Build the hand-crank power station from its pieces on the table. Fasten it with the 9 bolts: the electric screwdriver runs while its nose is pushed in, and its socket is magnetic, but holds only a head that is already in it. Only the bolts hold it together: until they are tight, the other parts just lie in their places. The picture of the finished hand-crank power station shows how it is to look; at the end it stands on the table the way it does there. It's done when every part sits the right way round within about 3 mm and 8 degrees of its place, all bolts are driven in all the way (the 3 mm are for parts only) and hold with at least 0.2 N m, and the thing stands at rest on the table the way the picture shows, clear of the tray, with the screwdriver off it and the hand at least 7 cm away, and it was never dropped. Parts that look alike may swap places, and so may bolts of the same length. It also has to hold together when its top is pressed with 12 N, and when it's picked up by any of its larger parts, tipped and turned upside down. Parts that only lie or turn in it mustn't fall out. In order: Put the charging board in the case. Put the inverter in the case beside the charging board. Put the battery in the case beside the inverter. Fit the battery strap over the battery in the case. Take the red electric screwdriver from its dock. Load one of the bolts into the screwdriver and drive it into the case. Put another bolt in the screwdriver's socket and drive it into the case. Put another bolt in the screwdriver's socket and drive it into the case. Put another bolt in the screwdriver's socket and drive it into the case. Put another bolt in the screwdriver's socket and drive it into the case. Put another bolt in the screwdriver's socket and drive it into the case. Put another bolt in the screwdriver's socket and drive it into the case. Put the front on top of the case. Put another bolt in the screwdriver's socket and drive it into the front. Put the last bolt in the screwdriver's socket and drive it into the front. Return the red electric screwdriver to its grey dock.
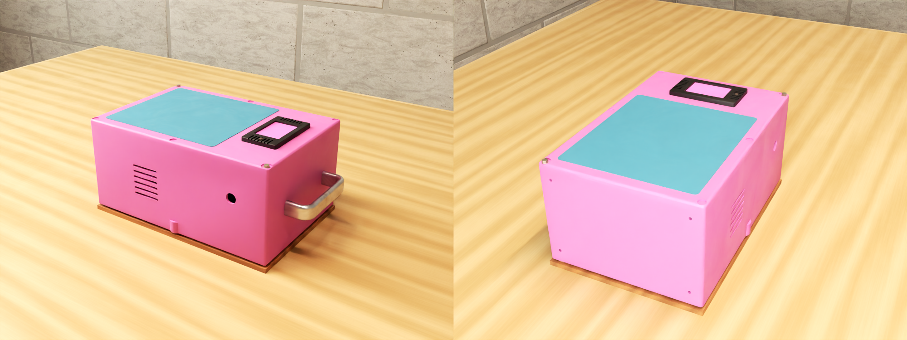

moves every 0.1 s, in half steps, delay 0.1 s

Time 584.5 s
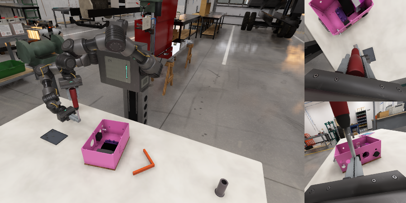C532 R395670462589516457456499410002e309626544 L395630462500600500412500452034e458545473

L502496501500556500500e500484516
L500496500500558500500
L499498502500558500500
L501498502500556500500
L502496501500556500500
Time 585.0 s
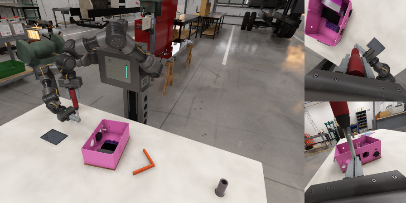C532 R395670462589516457456499410001e309626544 L395630462500600500400500502034e459542476

L502496499500556500500
L504496499500558500500
L502498501500558500500e501496502
L502498501500558500500
R499500502 L502498501501556498500e498502499
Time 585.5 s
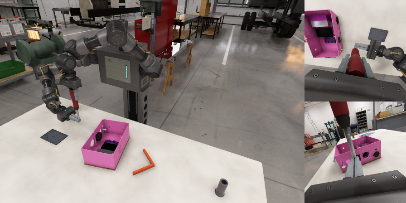C532 R395670462589516457456499410001e309626544 L396630462499600501414499552034e459540478

L502498501500554500500
R500500500 L502498501500552500500e501502498
L502498501499538498500
R502498501 L502498501499512498500e497504495
R500496500 L501496502500496500500
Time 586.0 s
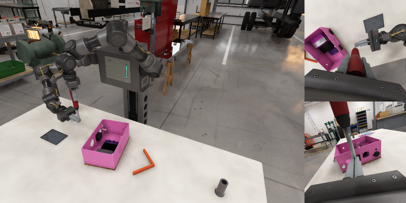C532 R395670462589516457456500410002e309626544 L395630462500600501446499584034e459540478

L502498501
hold
hold
hold
hold
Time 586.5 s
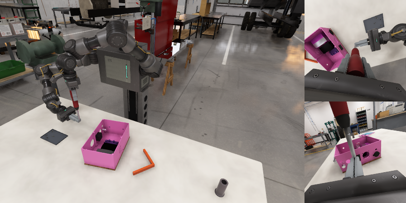C532 R395670462589516457456500410002e309625544 L395630462499600500445499583034e459541476

hold
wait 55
R502500501500500500514
R502500501500500500510
hold
R499500502
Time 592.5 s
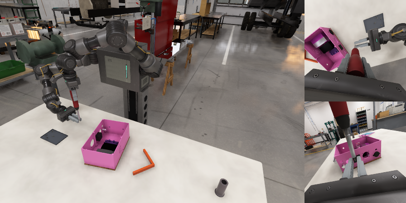C532 R395670462589516457456499410012e309625544 L395630462500600501445499583034e459541476

hold
R497500503
R495500505
R490502506 L509496496
R486504506 L519498491
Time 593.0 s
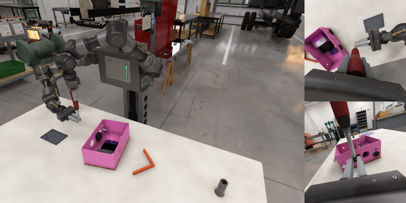C532 R394670463589516457456500410012e309625545 L396630462500600501445499583034e459541476

R477508508500500506500 L535500479
R469514508502498515503 L553502467
R456524502506496531500 L573502456499500498500
R442536498510496546500e494426484 L585500447
R431544495513494558495 L590496446
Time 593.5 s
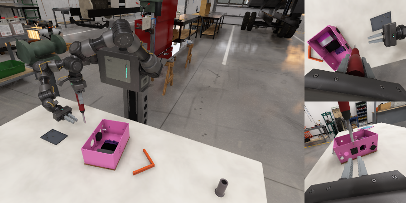C532 R385674464586530459458495409015e307620546 L408631454500600500445500583034e468539471

R426548496515490564500 L589494448e577498463
R419550498517488571500 L579502454e570514457
R411546498519486574505e531420442 L570510459499498498500
R407542497521484574500e541440435 L552526469e538516467
R407544499523482575500e553456423 L538542482
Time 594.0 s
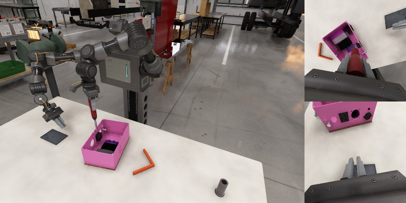C532 R364686463556579474473487405010e310599536 L429632441501600499444501583034e486539461

R413542499524482569500e560472419 L521558491e517548455
R420538496524484563500e564492420 L511568497
R434536498521486552500 L505570497
R450534501518488540500 L500562500
R470526504509494525500e533514464 L498546501
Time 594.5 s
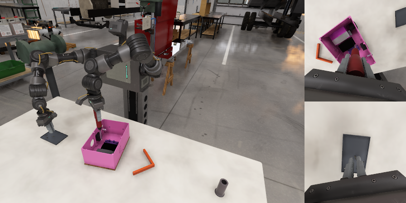C532 R344696462509600496492497400010e324593518 L433649439501600499444501583034e489549451

R486520504505498512500 L499532502
R497516503e503520497 L499518502
R501514502 L499510502
R502504501499500502500
L498496499
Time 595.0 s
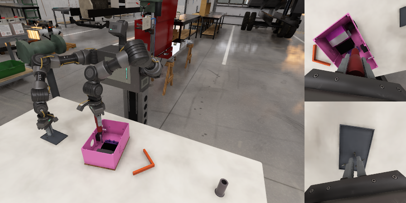C532 R341701463501600500494500400010e328597514 L433656439501600499444501583034e487555448

hold
hold
hold
hold
R502500501
hold
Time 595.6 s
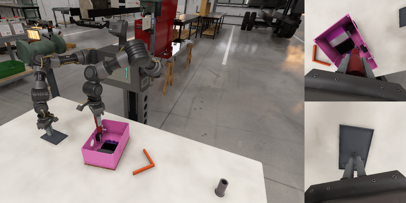C532 R341701463500600500494500400010e328597513 L433656439501600499444501583034e487555448

hold
hold
hold
hold
hold
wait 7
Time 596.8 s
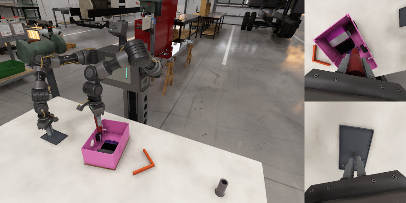C532 R341701463500600500494500400010e329597513 L433656439501600499444501583034e487555448

hold
hold
hold
hold
hold
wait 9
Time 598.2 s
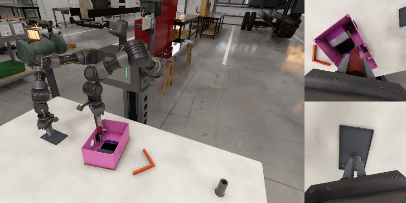C532 R341701463500600500494500400010e329597513 L433656439501600499444501583034e487555448

hold
hold
hold
hold
hold
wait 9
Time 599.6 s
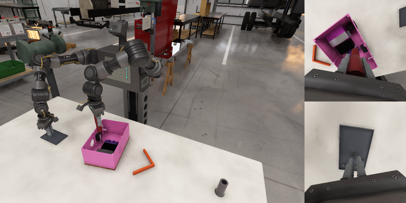C532 R341701463500600500494500400010e329597513 L433656439501600499444501583034e487555448

hold
hold
hold
hold
hold
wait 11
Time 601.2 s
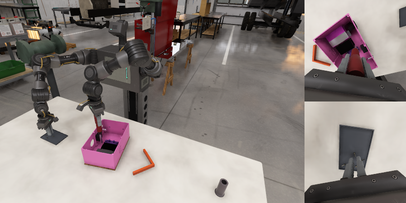C532 R341701463500600500494500400010e329597513 L433656439501600499444501583034e487555448

hold
hold
hold
hold
hold
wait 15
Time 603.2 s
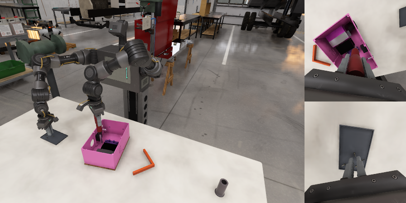C532 R341701463500600500494500400010e329597513 L433656439501600499444501583034e487555448

hold
hold
hold
hold
hold
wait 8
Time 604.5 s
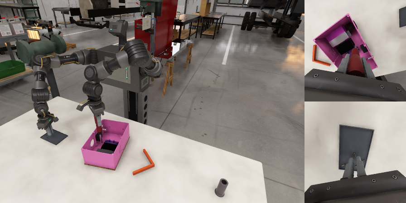C532 R341701463500600500494500400010e329597513 L433656439501600499444501583034e487555448

hold
hold
hold
hold
hold
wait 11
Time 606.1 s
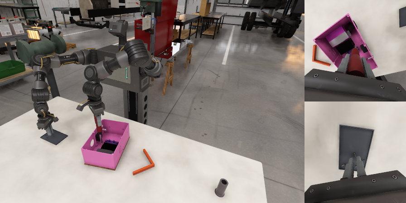C532 R341701463500600500494500400010e329597513 L433656439501600499444501583034e487555448

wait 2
L502498501
R500504500 L504504501
R500508500 L504510499
R500514500 L507516498
R500518500 L509516498e511520484
